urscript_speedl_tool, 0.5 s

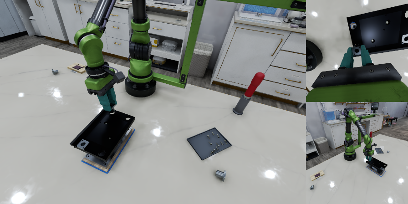R -134 378 399, 14 99 -6, -38 0 -93, 26. Camera 500, 4 67 74, 100 -6 0

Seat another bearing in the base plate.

speedl(in_tool([-0.002, 0.000, 0.011, 0.03, -0.02, 0.01]), a=5)
rq_move(255)
